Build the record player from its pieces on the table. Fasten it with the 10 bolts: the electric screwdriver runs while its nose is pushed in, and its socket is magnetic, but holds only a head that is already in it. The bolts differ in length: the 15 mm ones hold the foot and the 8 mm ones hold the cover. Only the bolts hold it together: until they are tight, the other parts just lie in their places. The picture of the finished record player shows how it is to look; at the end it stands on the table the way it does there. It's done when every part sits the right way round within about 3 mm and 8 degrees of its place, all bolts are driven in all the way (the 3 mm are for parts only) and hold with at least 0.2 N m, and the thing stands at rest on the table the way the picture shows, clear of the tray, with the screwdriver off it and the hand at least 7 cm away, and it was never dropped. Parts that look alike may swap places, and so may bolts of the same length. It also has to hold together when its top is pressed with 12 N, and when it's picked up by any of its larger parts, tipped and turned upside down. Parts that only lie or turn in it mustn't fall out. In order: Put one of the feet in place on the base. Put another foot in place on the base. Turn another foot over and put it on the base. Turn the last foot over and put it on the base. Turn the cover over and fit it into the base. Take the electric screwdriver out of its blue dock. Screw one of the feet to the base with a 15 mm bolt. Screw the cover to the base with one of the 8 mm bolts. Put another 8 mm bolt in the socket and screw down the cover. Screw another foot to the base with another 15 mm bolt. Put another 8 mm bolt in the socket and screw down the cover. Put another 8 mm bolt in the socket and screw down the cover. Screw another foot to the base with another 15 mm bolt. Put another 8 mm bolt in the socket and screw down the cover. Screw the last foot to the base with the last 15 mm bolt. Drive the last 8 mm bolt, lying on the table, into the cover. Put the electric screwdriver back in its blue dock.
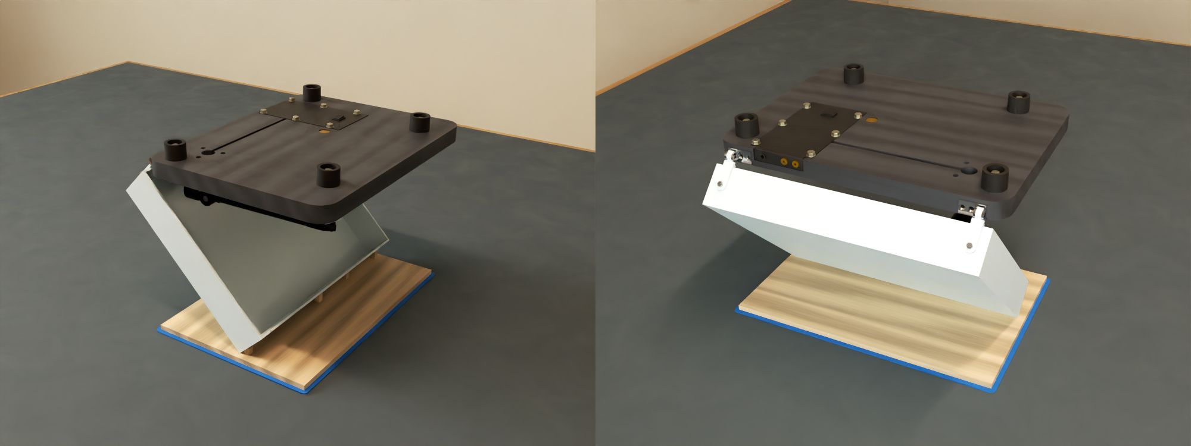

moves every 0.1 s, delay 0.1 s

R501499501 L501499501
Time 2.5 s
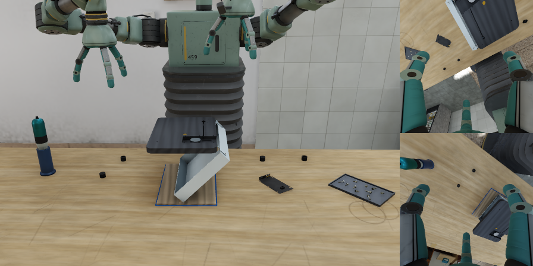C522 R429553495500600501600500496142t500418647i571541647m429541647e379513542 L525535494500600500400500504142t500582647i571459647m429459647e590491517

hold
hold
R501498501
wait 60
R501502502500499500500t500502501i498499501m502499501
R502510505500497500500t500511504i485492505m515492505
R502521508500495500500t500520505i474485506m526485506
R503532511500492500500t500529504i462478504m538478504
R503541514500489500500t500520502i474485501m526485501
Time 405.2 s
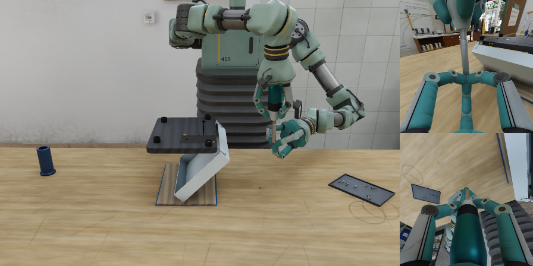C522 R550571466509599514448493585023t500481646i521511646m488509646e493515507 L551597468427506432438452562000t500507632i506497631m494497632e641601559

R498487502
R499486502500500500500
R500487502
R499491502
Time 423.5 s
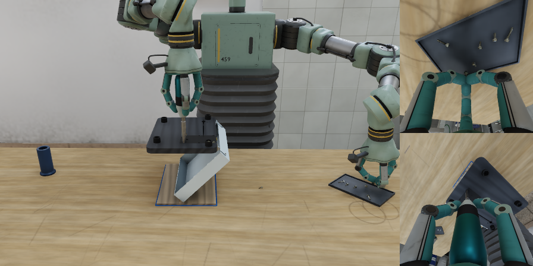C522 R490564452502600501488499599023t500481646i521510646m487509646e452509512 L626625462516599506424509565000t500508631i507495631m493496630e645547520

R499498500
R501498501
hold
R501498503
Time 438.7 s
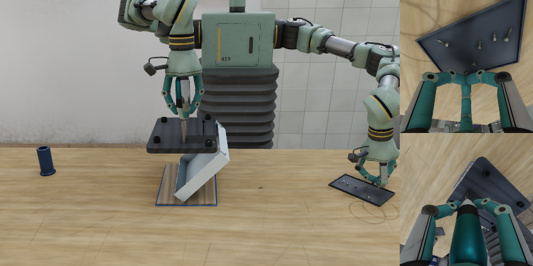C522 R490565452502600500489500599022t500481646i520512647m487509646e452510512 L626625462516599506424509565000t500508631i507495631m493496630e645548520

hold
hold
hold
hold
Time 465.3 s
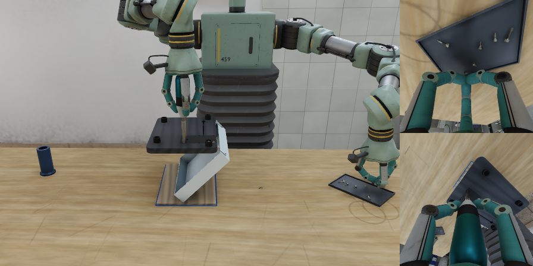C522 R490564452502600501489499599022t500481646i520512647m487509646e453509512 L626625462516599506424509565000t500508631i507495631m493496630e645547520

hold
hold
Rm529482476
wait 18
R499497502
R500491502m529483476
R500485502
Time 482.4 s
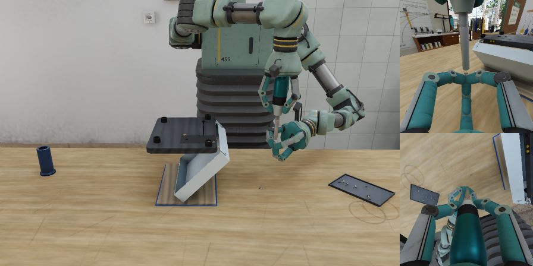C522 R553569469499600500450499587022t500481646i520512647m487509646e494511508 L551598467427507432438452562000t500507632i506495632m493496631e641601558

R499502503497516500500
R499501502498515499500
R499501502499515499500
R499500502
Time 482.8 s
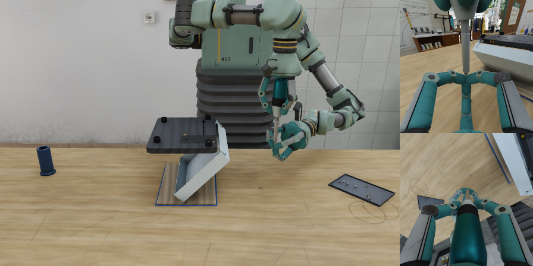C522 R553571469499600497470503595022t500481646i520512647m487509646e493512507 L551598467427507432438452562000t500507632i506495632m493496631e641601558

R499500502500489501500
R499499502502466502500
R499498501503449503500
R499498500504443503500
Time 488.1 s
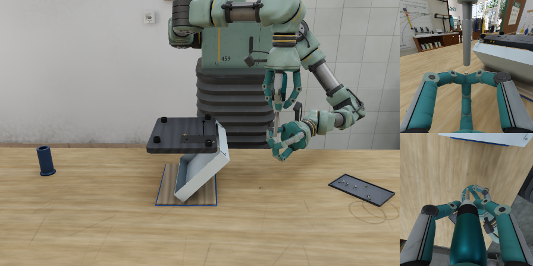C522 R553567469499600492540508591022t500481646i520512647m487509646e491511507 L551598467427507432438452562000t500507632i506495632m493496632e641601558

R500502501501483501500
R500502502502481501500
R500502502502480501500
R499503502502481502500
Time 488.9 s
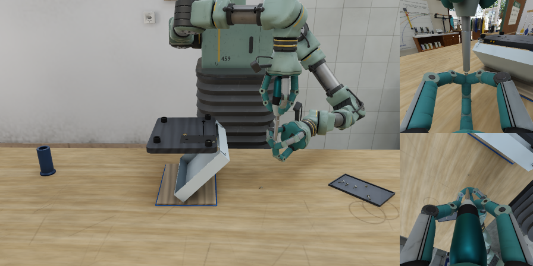C522 R554570469499600495500505600022t500481646i520512647m487509646e493512507 L551598467427507432438452562000t500507632i506495632m493496632e641601558

R499501502501485501500
R499501502501488500500
R499500502499508499500
R498499501497532498500i467480476
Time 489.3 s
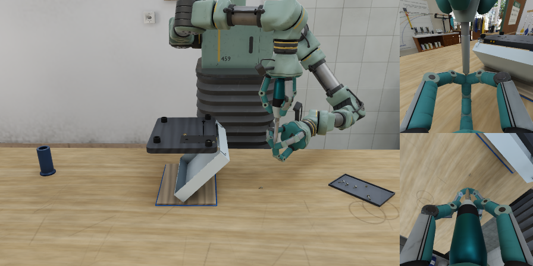C522 R554571469499600496484504599022t500481646i520512647m487509646e493512507 L551598467427507432438452562000t500507632i506495632m493496632e641601558

R498498501495550497500
R498498502495557497500
R499499503495558497500
R500499503495558497500
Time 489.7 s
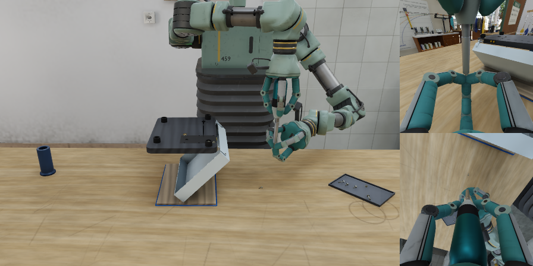C522 R554571469498600492539509592022t500481646i520512647m487509646e492513507 L551598467427507432438452562000t500507632i506495632m493496632e641601558

R500499502495558497500e506510499
R500499501495558497500
R499499501495556497500
R499499502495552497500
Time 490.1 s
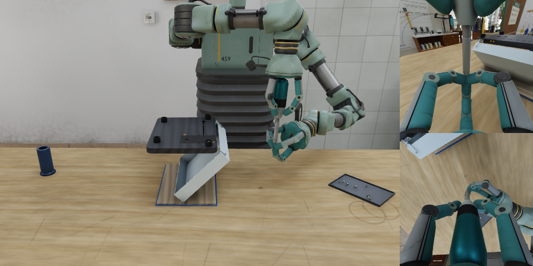C522 R554571468494599488589511545022t500481646i520512647m487509646e493516506 L551599467427507432438452562000t500507632i506495632m493496632e641601558

R499498502496539498500
R499498502498524498500
R499497502500502500500
R499497502502486500500i468479476
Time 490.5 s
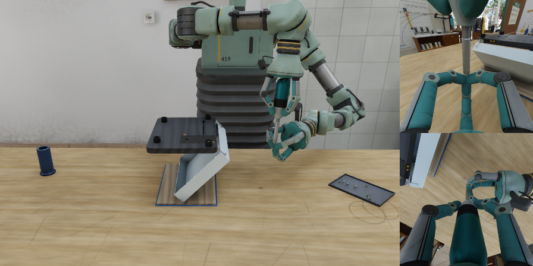C522 R554571468491599487600509503022t500481646i520512647m487509646e495517507 L551599467427507432438452562000t500507632i506495632m493496632e641601558

R498496502502475501500
R498495502503471501500
R498496501503471501500
R499497501503471501500
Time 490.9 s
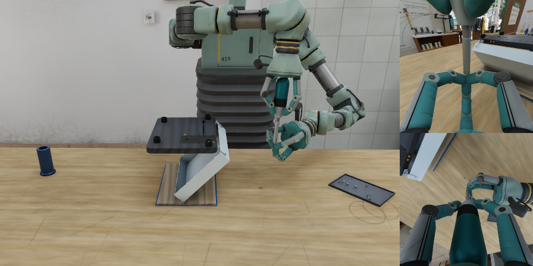C522 R554571468493599488595510530022t500481646i520512647m487509646e493515507 L551598467427507432438452562000t500507632i506495632m493496632e641601558

R499499501502471501500
R499499501502469502500
R499499502503462502500
R499499501504453503500
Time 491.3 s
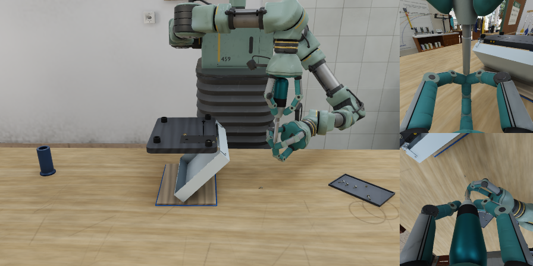C522 R554571468496599489574510567022t500481646i520512647m487509646e492514507 L551598467427507432438452562000t500507632i506495632m493496632e641601558

R499498501505446503500
R498498500505443503500
R498498501505442503500
R498498501505442503500
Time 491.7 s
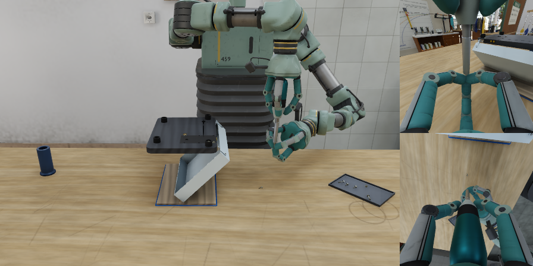C522 R554571469498600493526507596022t500481646i520512647m487509646e492512507 L551599467427507432438452562000t500507632i506495632m493496632e641601558

R499498501505444503500
R499498501505446502500
R499499502505451502500 Lm504502498
R499499502504456502500
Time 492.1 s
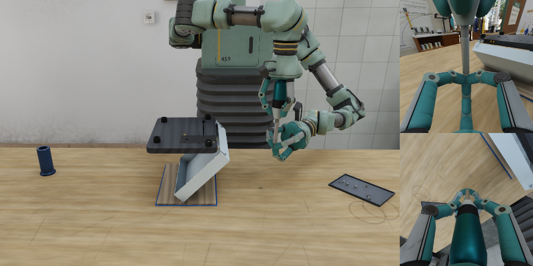C522 R554571469498600498461501592022t500481646i520512647m487509646e495511508 L551598467427507432438452562000t500507632i506495632m493496631e641601558

R499499502503466502500
R499498502502475501500
R499497501501486501500
R499494501 Li495505495
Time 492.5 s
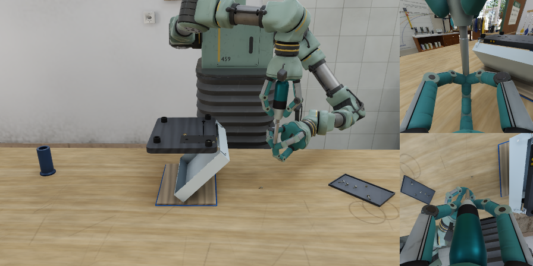C522 R553572469496600501427497568022t500481646i520512647m487509646e497510508 L551599467427507432438452562000t500507632i506495632m493496632e641601558

R499491502
R499487502
R499485502
R499486502
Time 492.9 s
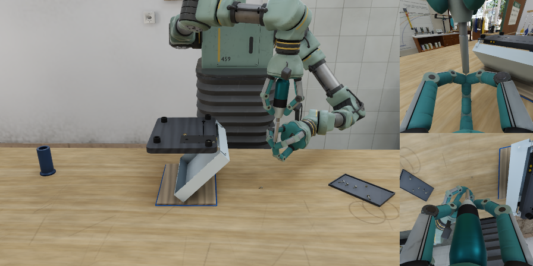C522 R553569469496600501426497567022t500481646i520512647m487509646e498508509 L551598467427507432438452562000t500507632i506496632m493496632e641601558

R499490502 Lt500497498i496502497m504502498
Lt500496498i495502497m505503497
R499499502 Lt500496497i494503496
Lt500495497i493503496m506503496
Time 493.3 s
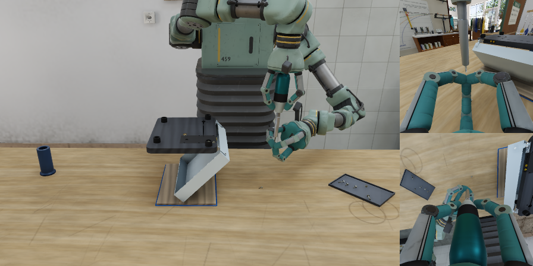C522 R554567469496600501426497567022t500481646i520512647m487509646e498507509 L551599467427507432438452562000t500507632i506497632m493496631e641601558

Li493503495
R498498501 Lm507504496
hold
hold
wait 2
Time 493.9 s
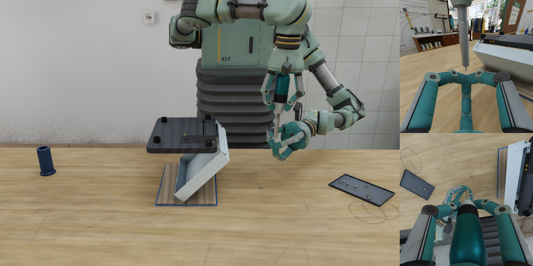C522 R553567469496600501426497567022t500481646i520512647m487509646e498507509 L551598467427507432438452562000t500506632i506497632m494496632e641601558

hold
hold
hold
hold
R499498502
Rm528482477
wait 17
R498496502 L501499503
R495489504 L507501507
R489483508500502500500 L515503511501500499500t500497498i495502497m505503497
R478480515500505499500 L523505511506499495500t500495497i493503496m506504496
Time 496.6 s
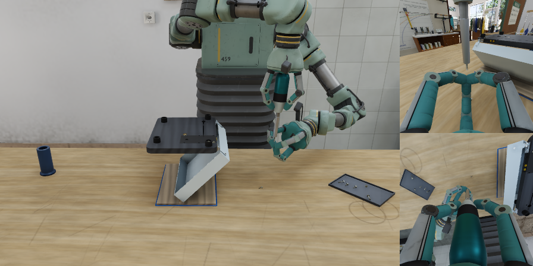C522 R552565469496600501426497568022t500481646i520512647m487508646e496506509 L553599468427507432438452562000t500506632i506497632m494496632e643600560

R469482521500508499500m529483477 L527504508510498491500t500496498i495502497m505503497
R464484523500509498500 L529504503514498487500t500495497i493503495m507504496
R465487522501509499500 L530504500516498486500t500496497i495502496m505503497
R467488521501509499500 L531504498517497485500t500495496i493503495m507504495
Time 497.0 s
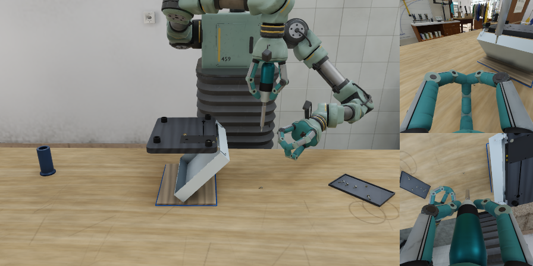C522 R542560476498600501433498574022t500481646i520512647m487509646e481501510 L563602470431526433430452554000t500506633i506497632m494496632e651593560

R469489520501509499500 L531504498518497485500
R469488521500508499500 L532503498517497485500t500498498i496502497m504502497
R468489521500508499500 L532503498517497485500t500502499i501499499m500500499
R468488521501508499500 L531503498517497485500t500504500i503497500m497498501
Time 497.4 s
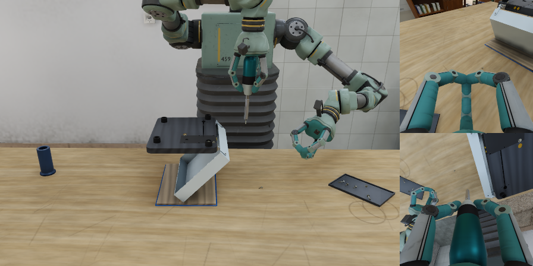C522 R531557483499600501441498581022t500481646i520512647m487509646e467499512 L574605469439551439421455541000t500507632i506497632m493496632e658581555

R468488520501508499500 L531504497518497485500t500504500i504497500
R469488520501508499500 L531504497518497485500
R470490519500508499500 L531504497518498485500
R471491519500508499500 L531504497517498485500
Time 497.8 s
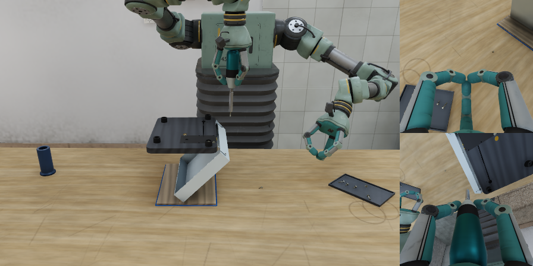C522 R521554489501600502449499586022t500481646i520512647m487509646e455497515 L585607468452572450412463530006t500511632i509495632m491495633e661571549

R472491518500507499500 L531504497517497485500t500501500m499499500
R475492516501507500500 L530505497517497485500
R479494514501506500500 L530505497517497485500t500501500i501499500m499499500
R483497511501506500500 L530505496517497486500
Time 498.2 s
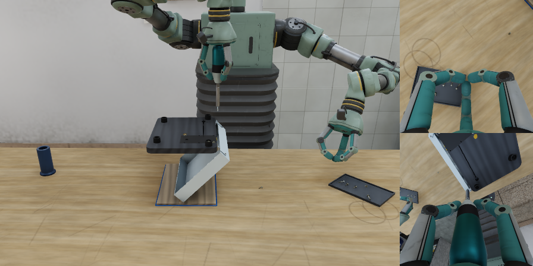C522 R512552495501600502457499590022t500481646i520512647m487509646e446497519 L597610467468588465406473520008t500512633i510494632m490494633e660563542

R486499510500504499500 L531504496517497486500t500501500m499500500
R488500508500503499500 L529505497517497485500m499500500
R490502508 L528505497517498485500t500501500i501500500
R492504506 L525506497517497485500
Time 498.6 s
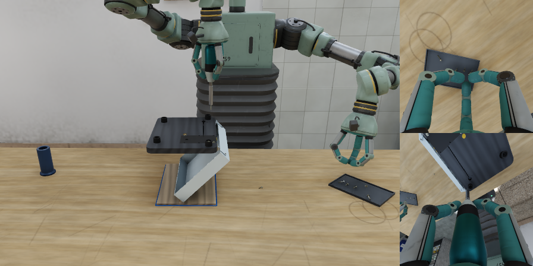C522 R508552497503600502461499592022t500481646i520512647m487509646e441498521 L608613466484597484402486513010t500513633i511494632m489494633e657557534

R494506505 L523507497517497486500t500501500i501499500m499499500
R496507503500501500500 L520509498516497486500
R497506502 L518511498514498488500
R498503502 L516515499510499491500
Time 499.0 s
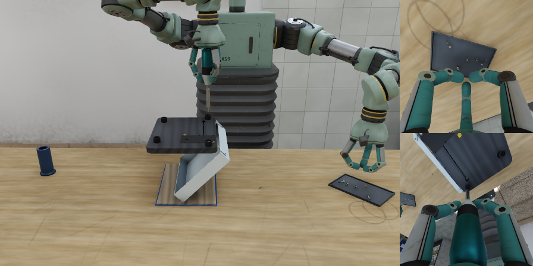C522 R507555498503600502462499592022t500481646i520512647m487509646e439500522 L616616465500600503400500509012t500514633i512493632m488493633e650553526

Rm528482477 L514519500506499494500
Ri467480476 L509521501503499496500
R500498502 L504519501502499497500
L501512501
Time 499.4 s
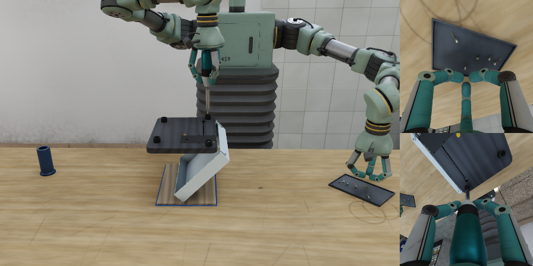C522 R506556498503600502462499592022t500481646i520512647m487508646e439500522 L620624465506599509400505508012t500514633i512493632m488493633e647554523

hold
Ri468479476
hold
Rm529483477
hold
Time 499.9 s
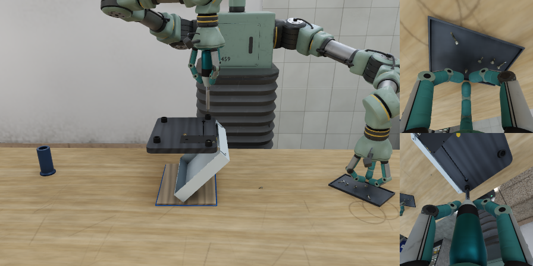C522 R506556498503600502462499592022t500481646i520512647m487508646e439500522 L620625465506599510400506507012t500514633i512493632m488493633e646555523

hold
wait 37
R499499501 L499500501
R500501500 L499504501
R500502500 L500506501
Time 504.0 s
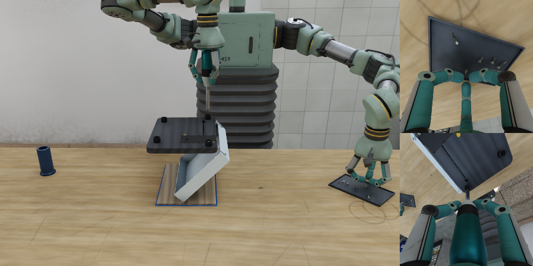C522 R506556498503600502462499592022t500481646i520512647m487509646e439500521 L620626465506599510400506507012t500514633i512493632m488493633e646555523

R500503500500500501500 L500507501
R499502501501498501500 L500506501
R499502501501494500500 L499505501
R499501501501483500500 L500504501
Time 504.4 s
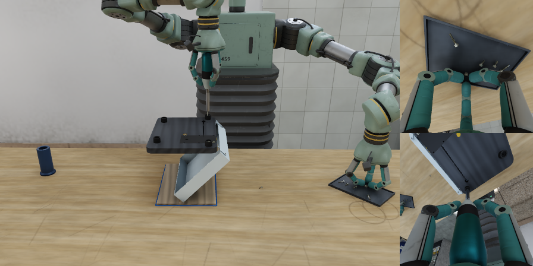C522 R507558498502600503459498591022t500481646i520512647m487509646e439501521 L620629465506599510400506507012t500514633i512493632m488493632e645557523

R500500501501470500500
R500499501501458501500 L500501502
R501499500502449501500
R501499500502444501500 L500501502501500500500
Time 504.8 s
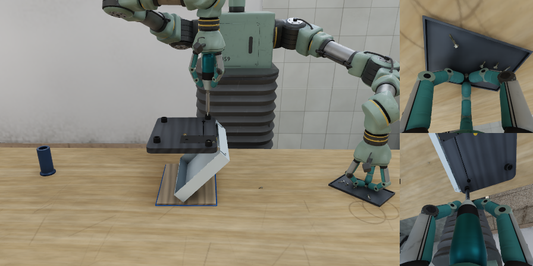C522 R506558498499600505425496566022t500481646i520512647m487509646e441499521 L620629465506599510400506507011t500514633i512493632m489493632e645557523

R501499501503442501500 Lm498500502
R500499502502444500500i468478476
R500499502502448500500 Lm498499502
R499499502501473500500
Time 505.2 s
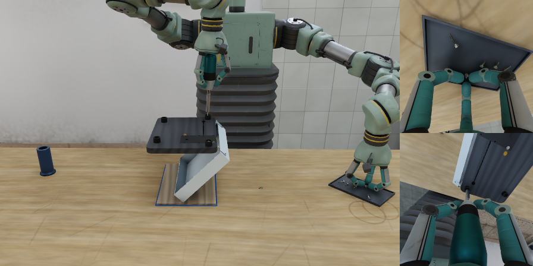C522 R506558498495600507400495505022t500481646i520512647m487509646e444496520 L620629465506599510400506507011t500514632i512493632m489494631e645557523

R499499501499508500500 Lm497499503
R498499501498540499500
R498499500497554499500
R499498500497558499500 Lm497498504
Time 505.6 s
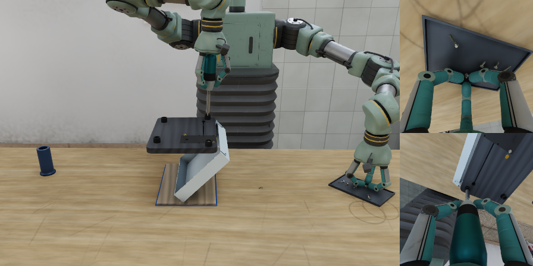C522 R506558498497600506405495531022t500481646i520512647m487509646e443498520 L620629465506599510400506507011t500514632i512493632m489494631e645557523

R500498501497558499500
R500498502497556499500
R499499502498552499500
R499499502499539499500 Lm496498503
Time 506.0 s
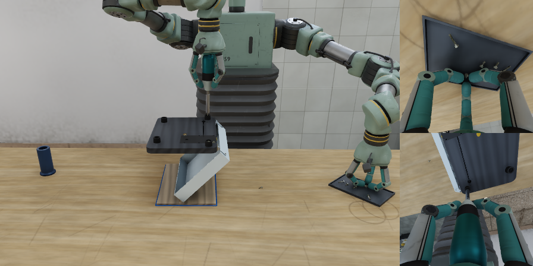C522 R506558498501600504444498583022t500481646i520512647m487509646e440501521 L620629465507599510400506507011t500514632i512493632m489494632e645557522

R499499501499523500500 Lm496498503
Lm496498504
hold
Ri467479476 L500501502m495498504
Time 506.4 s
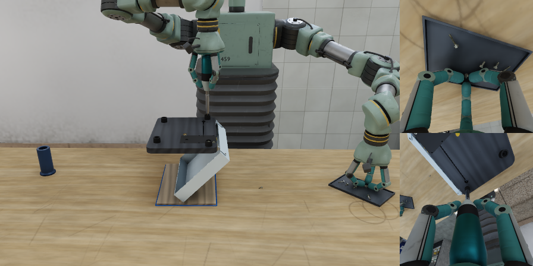C522 R506559498502600503462498593022t500481646i520512647m487509646e439502521 L620629465507599510400506507011t500514632i512493632m489493632e645557522

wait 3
Lm495497504
R501499502 Lt500499499i499501499m501500500
R502501502 Lt500497498i496503498m504502498
R502502503 Lt500495497i494504496m506503496
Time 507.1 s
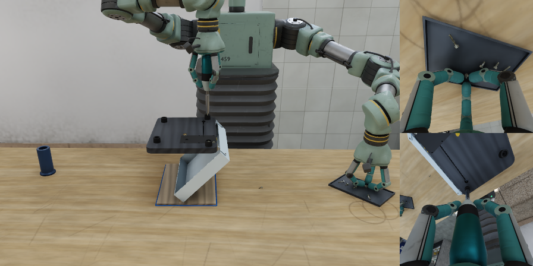C522 R507559498502600503462498592022t500481646i520512647m487509646e439502520 L620629465507599511400506507011t500513632i511493632m489493632e645557522

R501502502 Lm506504496
Rm528482477 Lt500497499i497502498m504502498
R499499501 Li498501500m502501500
Lt500500501i499500500m501500500
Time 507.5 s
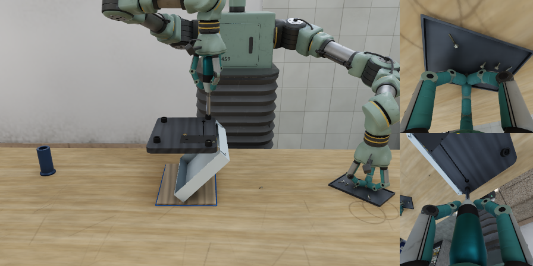C522 R507560498502600503462498592022t500481646i520512647m487509646e439502520 L620629465506599511400506507001t500509630i508496630m493496630e645557523

R500498501 Lt500499501i498500500m501501500
Rm528483477
R500499503 Lt500499500m502501499
Lt500499500i497501499
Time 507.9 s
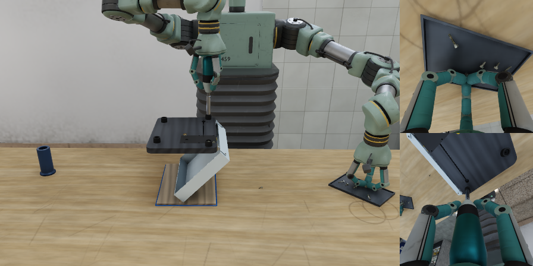C522 R507560498502600503462498592022t500481646i520512647m487509646e440502520 L620629465506599511400506507001t500509631i508496631m493496630e645557523

R498499503
hold
R497499500 Lt500498499
R498499499i468479476
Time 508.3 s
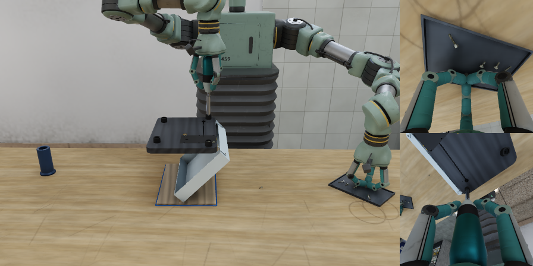C522 R507560498502600502462498592022t500481646i520512647m487509646e439502520 L620629465506599510400506507000t500509631i507496631m493496630e645557523

R499499499
Lm502502499
R501500501 L500498501
L500496501
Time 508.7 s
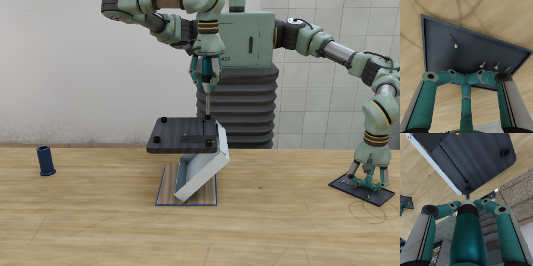C522 R507560498502600503462498592022t500481646i520512647m487509646e439502520 L620629465506599510400506507000t500508631i507496631m493496630e645557523

L499494501
L499492501m503501499
L499490501
L500490501
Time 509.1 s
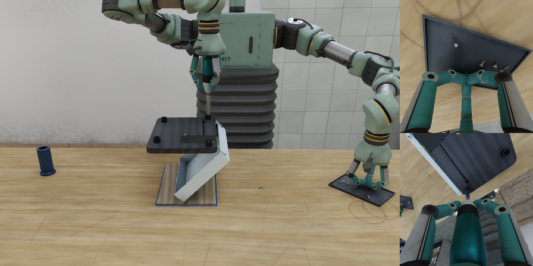C522 R507560498501600503462498592022t500481646i520512647m487509646e439502520 L620628465506599511400506507000t500508631i507496631m494496631e645556523

L500490501
L500492501i497502498
hold
L499497501
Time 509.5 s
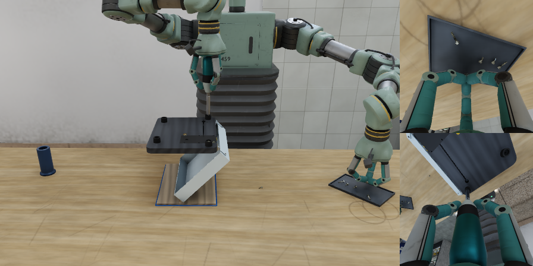C522 R507560498501600503462498592022t500481646i520512647m487509646e440502520 L620625465506599510400506507000t500508631i507496631m494496631e646555523

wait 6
Rt501526484
Rt501526484
Rt501526484
Rt501526484
Rt501526484
Rt501526484
Rt501526484
Rt501526484
Rt501526484
Rt501526484
Rt501526484
Rt501526484
R499499502t501526484
Rt501526484
R499498502t501526484
R500498502t501526484
R500498503t501526484
R499498503t501526484
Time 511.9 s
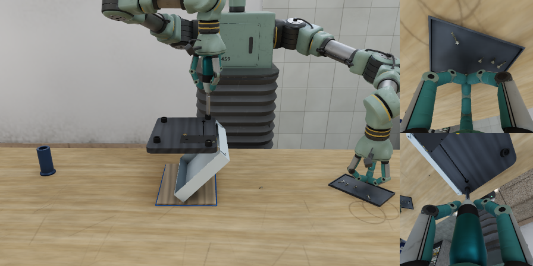C522 R507560498502600503462498592022t500481646i520512647m487509646e439502520 L620625465506599511400506507000t500508631i507496631m494496631e646555523

R498498503t501526484
R497498501t501526484
R498498500t501526484
R499498499t501526484
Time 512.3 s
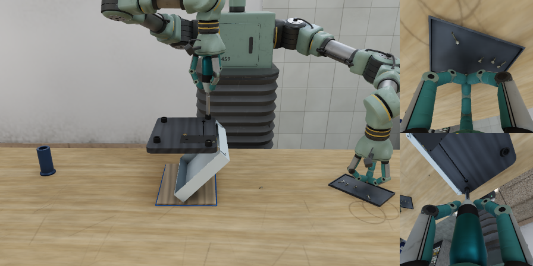C522 R507560498502600502462498592022t500481646i520512647m487509646e439502520 L620625465506599511400506507000t500508631i507496631m494496631e646555523

Rt501526484
R501499501t501526484
Rt501526484
R501499503t501526484
